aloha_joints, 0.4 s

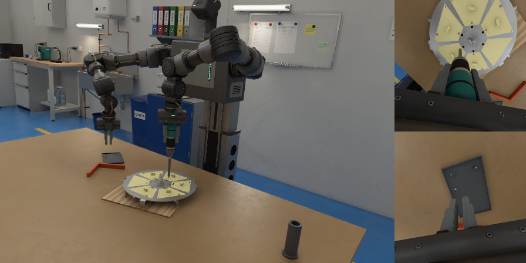R joints 78 47 -106 115 -72 -18 103, 413 -310 847, 0 -2 -100, -81 58 -1, 10. L joints 105 17 -117 118 -64 3 53, 442 133 974, 0 0 -100, 71 -71 0, 36. Torso joints 793. Base. Camera 1362 953 1353, -77 -58 -26, -61 79 7
[1.834, 0.299, -2.039, 2.058, -1.118, 0.047, 0.929, 0.32, 1.361, 0.814, -1.847, 2.011, -1.249, -0.315, 1.790, 0.09, 0.793, 0.000, 0.000, 0.000]

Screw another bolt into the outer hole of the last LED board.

[1.836, 0.299, -2.038, 2.060, -1.119, 0.048, 0.930, 0.00, 1.320, 0.833, -1.806, 1.991, -1.249, -0.321, 2.459, 0.09, 0.793, 0.000, 0.000, 0.000]
